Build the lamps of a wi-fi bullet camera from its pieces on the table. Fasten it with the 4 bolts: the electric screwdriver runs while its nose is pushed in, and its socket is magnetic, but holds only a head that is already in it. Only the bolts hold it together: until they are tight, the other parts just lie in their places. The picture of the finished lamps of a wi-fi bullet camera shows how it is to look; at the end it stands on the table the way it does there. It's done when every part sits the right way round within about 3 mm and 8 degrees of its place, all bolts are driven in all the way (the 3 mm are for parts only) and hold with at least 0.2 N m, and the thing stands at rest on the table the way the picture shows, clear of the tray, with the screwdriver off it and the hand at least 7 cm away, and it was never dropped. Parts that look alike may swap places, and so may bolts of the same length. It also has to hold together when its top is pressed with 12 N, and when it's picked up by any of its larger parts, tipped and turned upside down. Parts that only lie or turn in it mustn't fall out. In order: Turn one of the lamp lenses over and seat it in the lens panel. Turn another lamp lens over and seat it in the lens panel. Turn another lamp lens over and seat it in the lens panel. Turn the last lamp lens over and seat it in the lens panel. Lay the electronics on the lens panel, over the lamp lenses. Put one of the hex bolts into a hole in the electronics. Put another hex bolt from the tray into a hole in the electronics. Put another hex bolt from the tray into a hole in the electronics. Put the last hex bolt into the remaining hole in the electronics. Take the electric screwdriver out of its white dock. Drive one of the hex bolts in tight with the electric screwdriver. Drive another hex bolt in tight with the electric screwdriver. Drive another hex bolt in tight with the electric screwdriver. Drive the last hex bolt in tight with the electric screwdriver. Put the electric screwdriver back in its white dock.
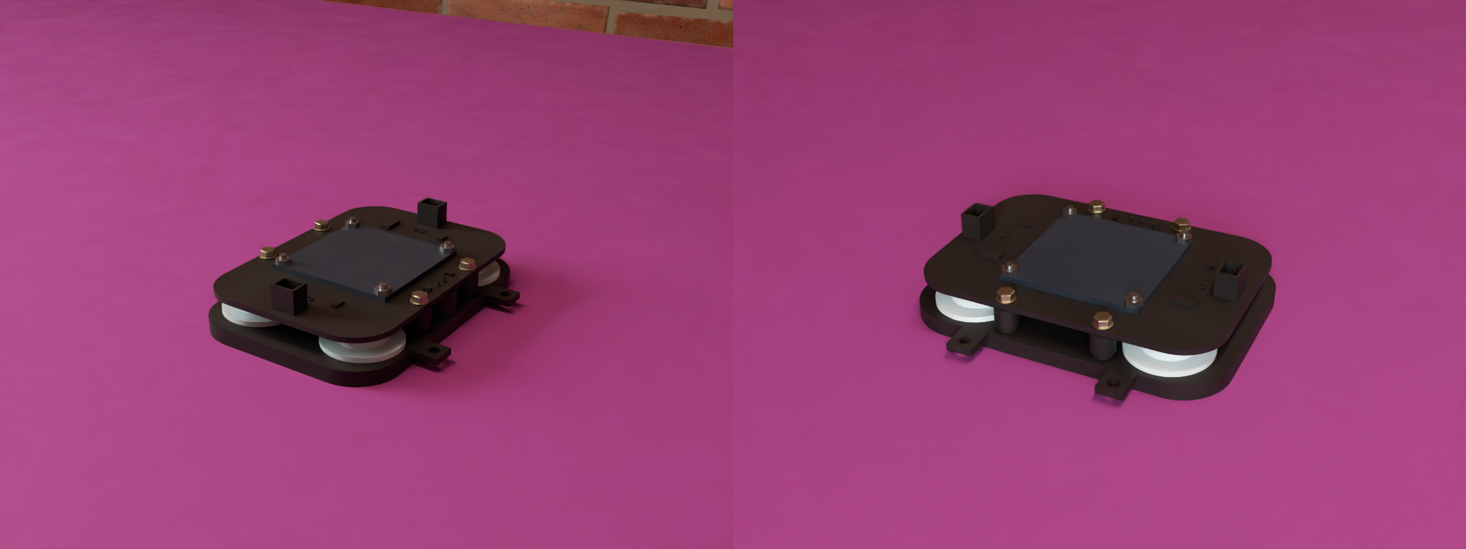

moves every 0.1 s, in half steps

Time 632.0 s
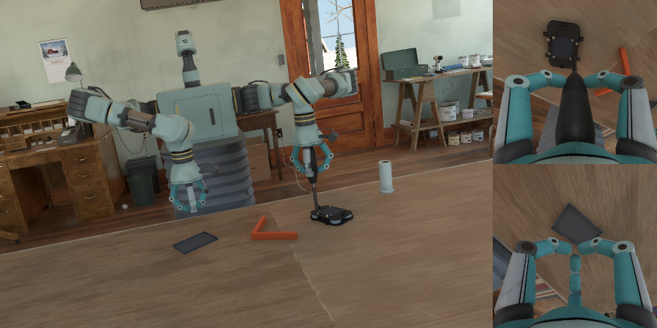C514 R446593521499600500430499429012t500486633i512507633m488507633e383508537 L536582531501600501472501404030t500523632i520489633m480490632e576524588

L499512496
L497510500
L496510501
L497510502
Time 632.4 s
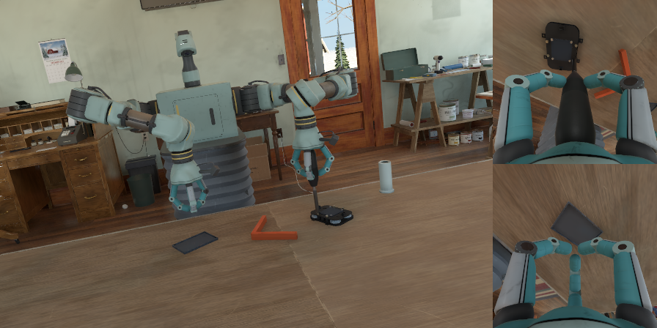C514 R446593521499600500430499429012t500486633i512507633m488507633e383508537 L536584530501600501472501404030t500523632i520489633m480490632e576525588

L498518501
L498526501
L498532501
L498536501
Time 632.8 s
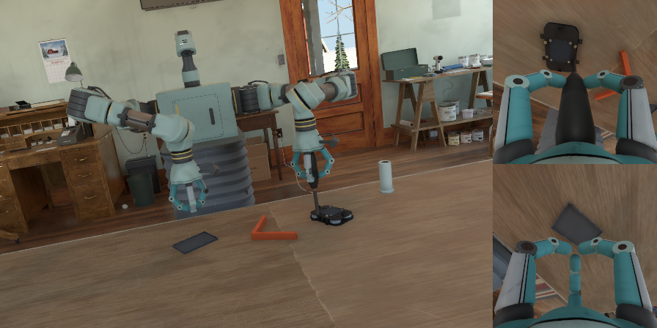C514 R446593522499600499430499429012t500486633i512507633m488507633e383508537 L536585530501600500472501404029t500522632i521489632m480489632e575527588

L500534503i487507492m513507492
hold
Lt500493496m513507492
hold
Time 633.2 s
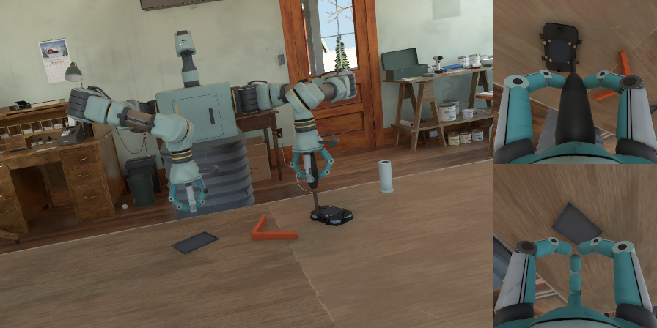C514 R446593522500600499430499429012t500486633i512507633m488507633e383508537 L536586530502600500472500404029t500522632i521488632m480489632e575527587

hold
hold
L502532506
hold
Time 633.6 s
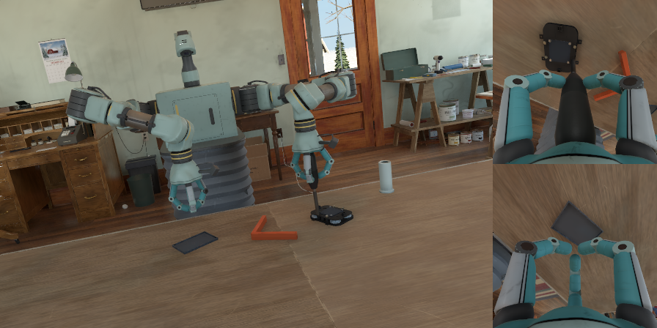C514 R446593522499600499430499429012t500486633i512507633m488507633e383508537 L536586530502600500472501404029t500522632i521488632m480489632e575527587

hold
hold
hold
hold
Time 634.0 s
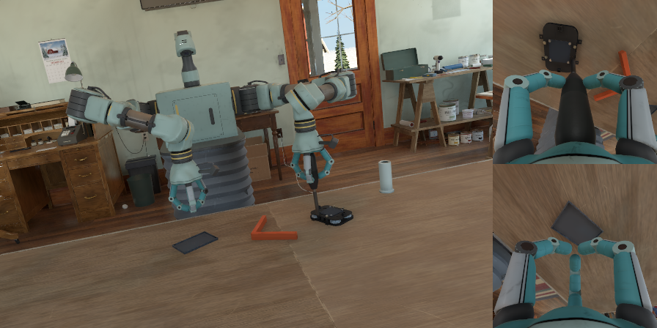C514 R446593522499600499430499429012t500486633i512507633m488507633e383508537 L536586530502600500472501404029t500522632i521488632m480489632e575527587

hold
hold
hold
hold
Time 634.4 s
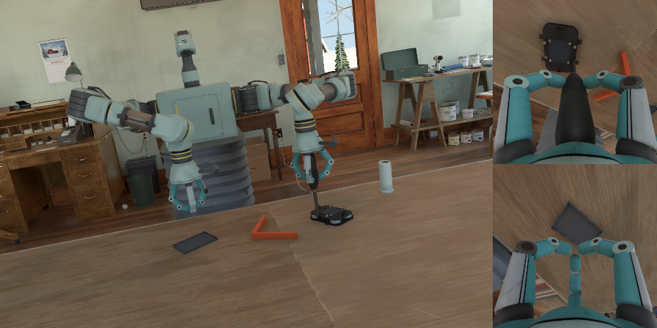C514 R446593522499600499430499429012t500486633i512507633m488507633e383508537 L536586530502600500472501404029t500522632i521488632m480489632e575527587

hold
hold
hold
hold
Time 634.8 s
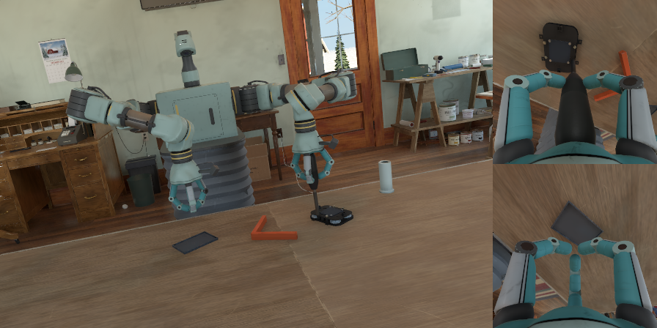C514 R446593522499600499430499429012t500486633i512507633m488507633e383508537 L536586530502600500472501404029t500522632i521488632m480489632e575527587

hold
hold
hold
hold
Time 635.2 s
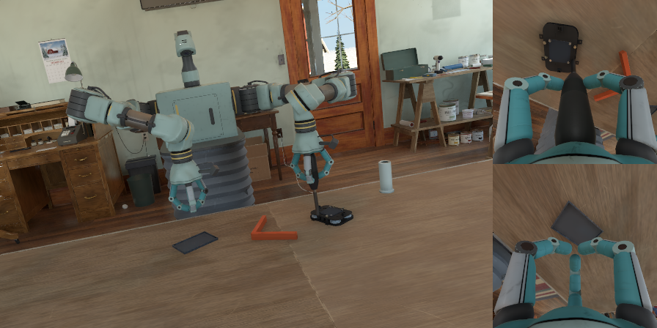C514 R446593522499600499430499429012t500486633i512507633m488507633e383508537 L536586530502600500473500404030t500522632i517483632m479493632e575527587

hold
hold
Lt500493496
hold
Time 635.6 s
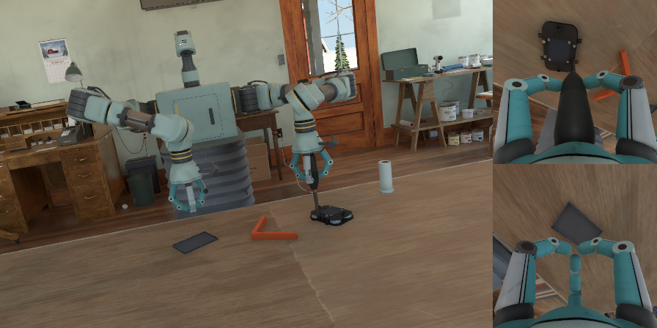C514 R446593522500600499430499429012t500486633i512507633m488507633e383508537 L535586530501600500472500404029t500522631i517482632m480495631e575527587

hold
Li490514492
hold
hold
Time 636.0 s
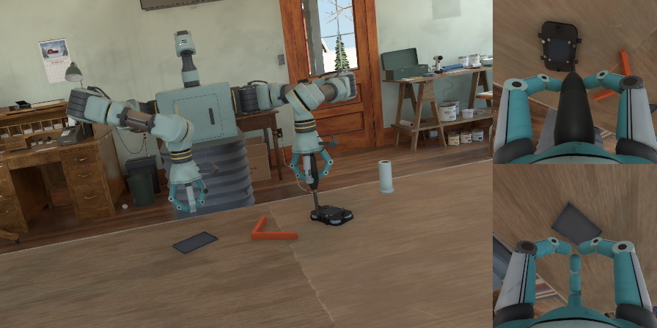C514 R446593522500600499430499429012t500486633i512507633m488507633e383508537 L535586530501600500472501404029t500522631i517482632m480495631e575527587

hold
hold
hold
hold
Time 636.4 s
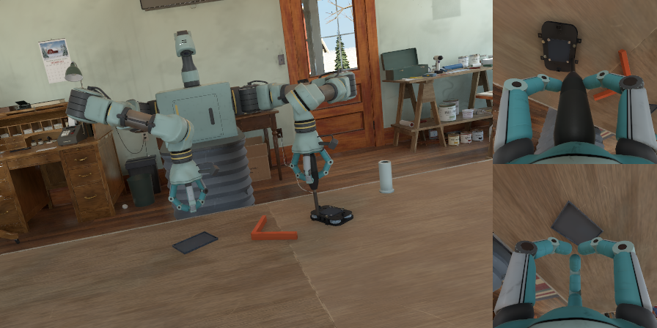C514 R446593522500600499430499429012t500486633i512507633m488507633e383508537 L535586530501600500472501404029t500522631i517482632m480495631e575527587

hold
hold
L505530503t500494496i489510493m510503494
Lt500497498i496506497m505500497
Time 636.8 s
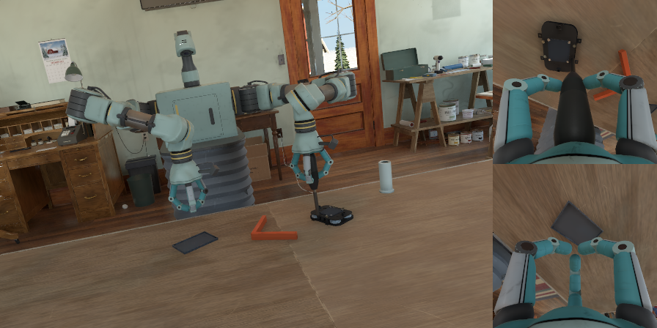C514 R446593522500600499430499429012t500486633i512507633m488507633e383508537 L535586530501600500472500404029t500522631i517481632m480495631e575527587

Lt500501500i500500501m500499500
Lt500502500i502500500m499499500
Lt500503500i503499500m498499500
Lt500504500i504499500m497498500
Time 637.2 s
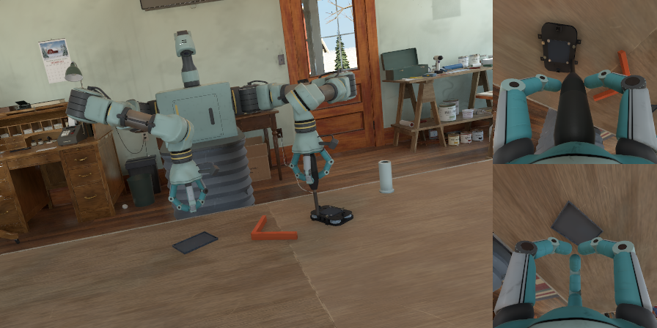C514 R446593521500600499430499429012t500486633i512507633m488507633e383508537 L535586529501600500472500404035t500524631i519480632m477493632e575527587

hold
hold
Li501502500m499497500
L505530509i501505500m500496500
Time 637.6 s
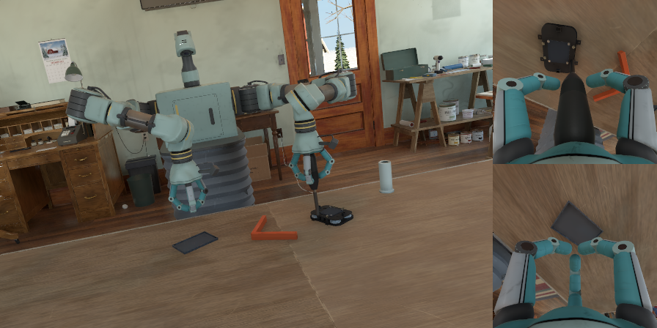C514 R446593521500600499430499429012t500486633i512507633m488507633e383508537 L535586529501600499472500404039t500527632i522480632m475491632e575527587

L509528511t500501501i502505501m500495501
Li502504501
Lt500498501i500504500m502498501
Lt500495500i496504500m505501500
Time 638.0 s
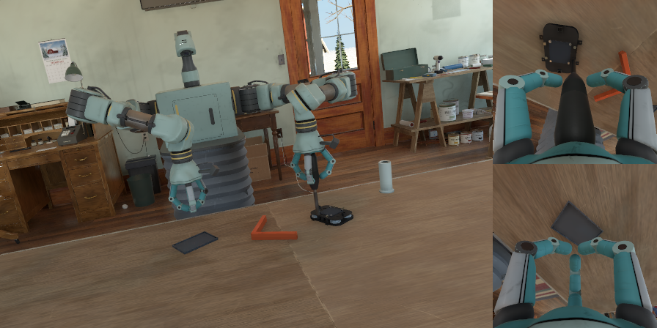C514 R446593521500600499430499429012t500486633i512507633m488507633e383508537 L536586530501600499472500404039t500527632i524485633m476487633e576527588

Lt500495500i496504500m505502500
Lt500496500i496503500m505503500
Lt500502500i499501499m501501499
L503524508t500498498i494504496m506504496
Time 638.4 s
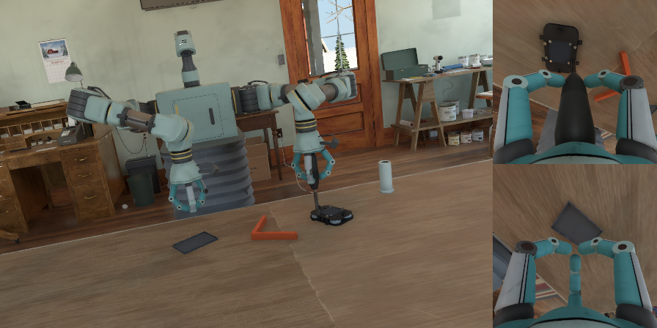C514 R446593522500600499430499429012t500486633i512507633m488507633e383508537 L536586530501600499472500404032t500524633i522488633m479488633e576527588

L505514506t500494496i489507493m511506493
L507506505503500500500t500491495i486508491m514508491
L508500504504500505500
L517496499507500512500
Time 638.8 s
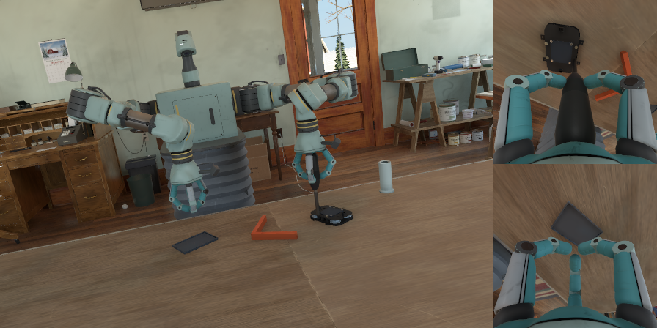C514 R446593521499600500430499429012t500486633i512507633m488507633e383508537 L537586530500600501472501404030t500523632i520489632m479489632e576527588

L526494495510500523500
L535498490513500530500
L541504488517500538500
L546508487518500542500
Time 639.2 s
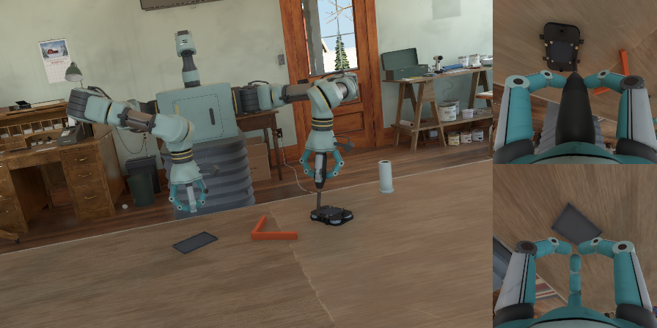C514 R446593521499600500430499429012t500486633i512507633m488507633e383508537 L542586528484598508472503404030t500523632i520489632m479489632e577528590

L549512485519500544500
L546516484519500544500
L543518484518500542500
L534514489513500533500
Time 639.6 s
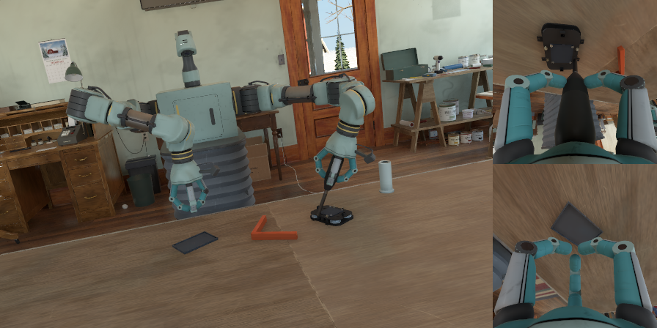C514 R446593521499600500430499429012t500486633i512507633m488507633e383508537 L548587526464592517471506405030t500523632i520489632m479489632e575531587

L523504494507500522500
L512490499501500507500
L501474502498500494500
L491462502494500482500
